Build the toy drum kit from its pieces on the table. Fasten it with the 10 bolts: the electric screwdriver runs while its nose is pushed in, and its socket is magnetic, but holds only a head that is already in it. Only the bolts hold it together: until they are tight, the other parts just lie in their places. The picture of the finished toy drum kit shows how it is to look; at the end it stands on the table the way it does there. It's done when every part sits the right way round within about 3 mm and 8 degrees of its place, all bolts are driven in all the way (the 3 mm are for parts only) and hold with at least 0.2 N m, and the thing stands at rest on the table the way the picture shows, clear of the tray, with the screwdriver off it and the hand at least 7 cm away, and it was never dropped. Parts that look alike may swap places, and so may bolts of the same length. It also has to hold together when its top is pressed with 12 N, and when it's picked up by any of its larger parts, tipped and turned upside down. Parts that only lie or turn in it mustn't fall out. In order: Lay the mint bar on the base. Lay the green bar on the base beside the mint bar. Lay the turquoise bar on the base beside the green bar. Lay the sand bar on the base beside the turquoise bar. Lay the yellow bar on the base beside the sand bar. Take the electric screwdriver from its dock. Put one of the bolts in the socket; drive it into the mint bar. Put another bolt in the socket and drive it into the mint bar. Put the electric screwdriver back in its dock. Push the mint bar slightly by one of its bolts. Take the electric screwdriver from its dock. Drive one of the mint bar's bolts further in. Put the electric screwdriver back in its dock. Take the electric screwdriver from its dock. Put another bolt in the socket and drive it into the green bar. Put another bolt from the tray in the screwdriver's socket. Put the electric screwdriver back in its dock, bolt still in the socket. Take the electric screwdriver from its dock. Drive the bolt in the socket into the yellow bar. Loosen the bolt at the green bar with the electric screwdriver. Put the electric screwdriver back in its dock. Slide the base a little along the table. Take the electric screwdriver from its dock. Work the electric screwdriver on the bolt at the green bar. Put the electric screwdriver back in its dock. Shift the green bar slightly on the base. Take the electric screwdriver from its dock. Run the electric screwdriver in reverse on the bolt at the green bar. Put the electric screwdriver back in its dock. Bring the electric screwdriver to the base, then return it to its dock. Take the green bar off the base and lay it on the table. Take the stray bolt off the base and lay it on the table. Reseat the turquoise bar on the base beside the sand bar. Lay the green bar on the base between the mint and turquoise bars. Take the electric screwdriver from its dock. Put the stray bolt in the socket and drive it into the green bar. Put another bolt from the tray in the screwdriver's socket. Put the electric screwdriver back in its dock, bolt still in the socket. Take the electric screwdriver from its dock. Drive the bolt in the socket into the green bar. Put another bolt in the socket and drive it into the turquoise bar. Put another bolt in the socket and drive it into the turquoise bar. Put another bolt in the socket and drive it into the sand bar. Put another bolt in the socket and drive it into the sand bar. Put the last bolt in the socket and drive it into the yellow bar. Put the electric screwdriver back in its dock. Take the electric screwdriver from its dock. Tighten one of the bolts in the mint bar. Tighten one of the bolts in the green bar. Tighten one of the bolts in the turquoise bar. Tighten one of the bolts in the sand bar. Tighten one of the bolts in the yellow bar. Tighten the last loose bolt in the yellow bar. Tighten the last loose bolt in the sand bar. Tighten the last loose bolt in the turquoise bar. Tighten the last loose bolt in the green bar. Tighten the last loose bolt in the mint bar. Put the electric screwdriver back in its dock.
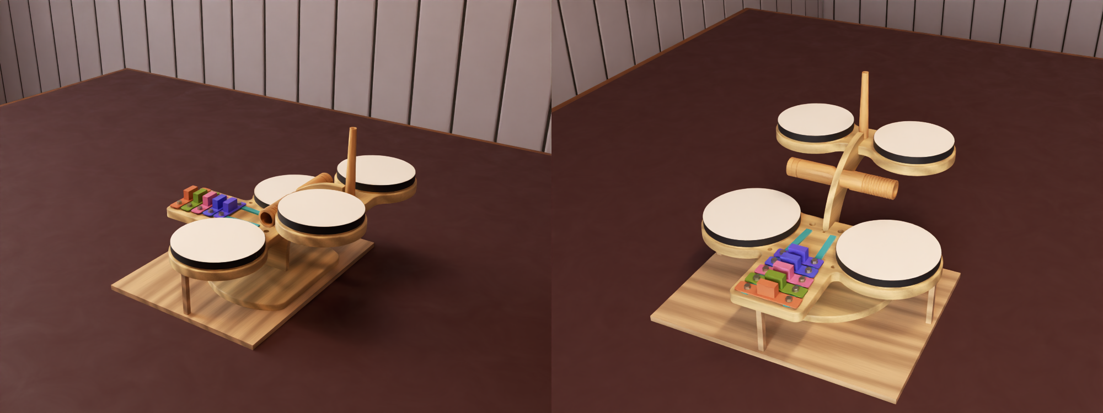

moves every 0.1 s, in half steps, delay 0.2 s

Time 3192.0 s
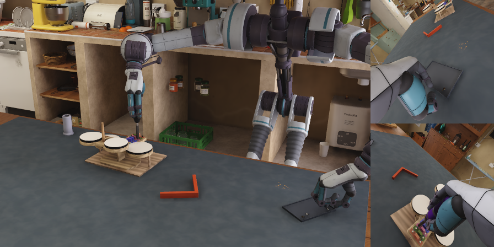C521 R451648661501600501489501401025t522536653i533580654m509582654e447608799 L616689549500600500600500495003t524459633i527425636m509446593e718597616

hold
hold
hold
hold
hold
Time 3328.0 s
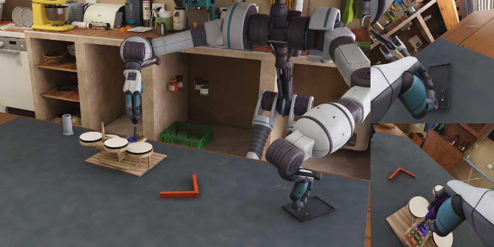C521 R449648657500600499489499401024t522537652i533580654m509582654e448613796 L592688552504600501446503416000t524455633i527428635m509446593e652604598

hold
hold
hold
hold
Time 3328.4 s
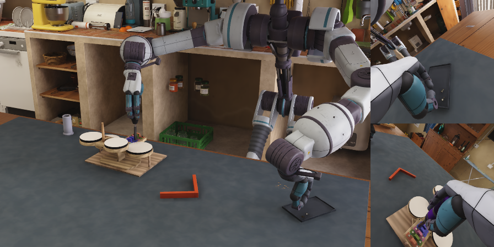C521 R449648657500600499489499401024t522537652i533580654m509582654e448613796 L592688552504600501446503416000t524455633i527428635m509446593e652604598

hold
hold
hold
hold
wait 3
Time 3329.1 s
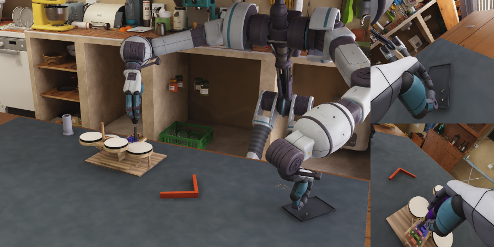C521 R449648657500600499489499401024t522537652i533580654m509582654e448613796 L592688552504600501446503416000t524455633i527428635m509446593e652604598

hold
hold
hold
hold
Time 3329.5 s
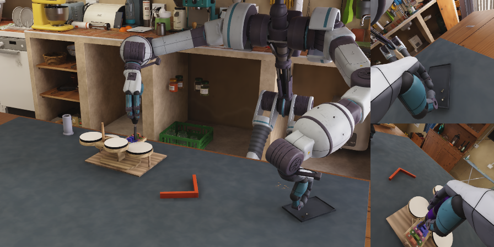C521 R449648657500600499489499401024t522537652i533580654m509582654e448613796 L592688552504600501446503416000t524455633i527428635m509446593e652604598

hold
hold
hold
hold
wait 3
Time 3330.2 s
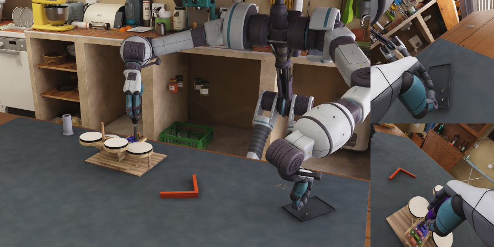C521 R449648657500600499489499401024t522537652i533580654m509582654e448613796 L592688552504600501446503416000t524455633i527428635m509446593e652604598

hold
hold
hold
hold
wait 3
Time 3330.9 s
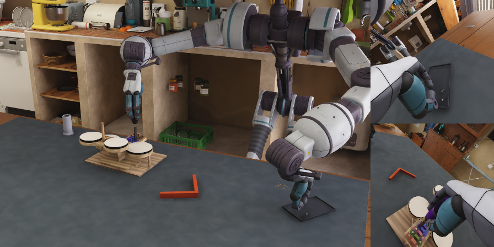C521 R449648657500600499489499401024t522537652i533580654m509582654e448613796 L592688552504600501446503416000t524455633i527428635m509446593e652604598

R500502500
R500506500
R501508502
R500512500
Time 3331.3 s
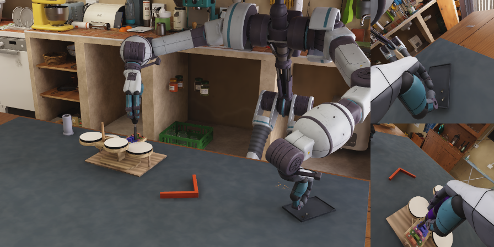C521 R449648657500600499489499401024t522537652i533580654m509582654e448614796 L592688552504600501446503416000t524455633i527428635m509446593e652604598

hold
R500510500
hold
hold
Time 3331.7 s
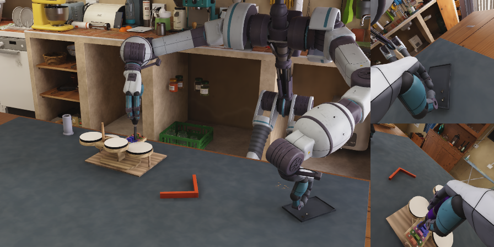C521 R449648657500600499489499401024t522537652i533580654m509582654e448614796 L592688552504600501446503416000t524455633i527428635m509446593e652604598

hold
R498508501
R498510501
hold
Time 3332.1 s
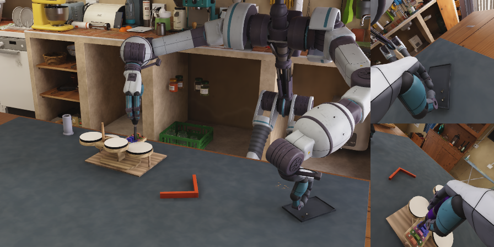C521 R449649658500600499489499401024t522537652i533580654m509582654e448614796 L592688552504600501446503416000t524455633i527428635m509446593e652604598

R500506500
R500500500
R500498500
R500498500
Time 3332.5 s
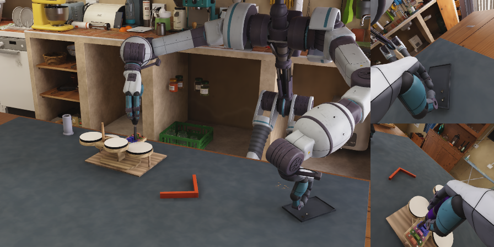C521 R449648658500600499489499401024t522537652i533580654m509582654e448614796 L592688552504600501446503416000t524455633i527428635m509446593e652604598

hold
R500498500
R500496500
R500494500
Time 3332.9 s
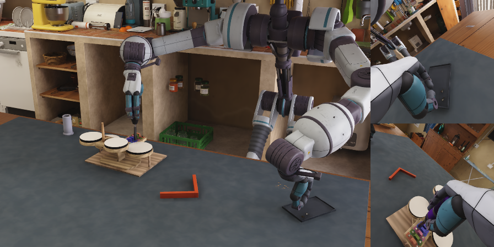C521 R449648658500600499489499401024t522537652i533580654m509582654e448614796 L592688552504600501446503416000t524455633i527428635m509446593e652604598

R500492500
R500490500
R500490500
R502492499
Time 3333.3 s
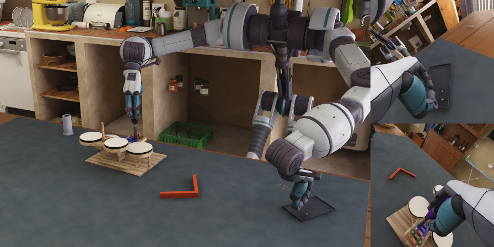C521 R449647657501600499489499401024t522536653i533580654m509582654e448613796 L592688552504600501446503416000t524455633i527428635m509446593e652604598

hold
R500498500
hold
hold
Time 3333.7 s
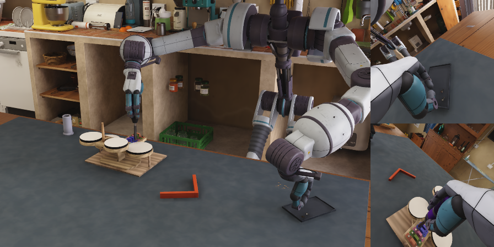C521 R449647657500600499489499401024t522536653i533580654m509582654e448613796 L592688552504600501446503416000t524455633i527428635m509446593e652604598

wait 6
R500494500
R501490502
R499482503
R498474501
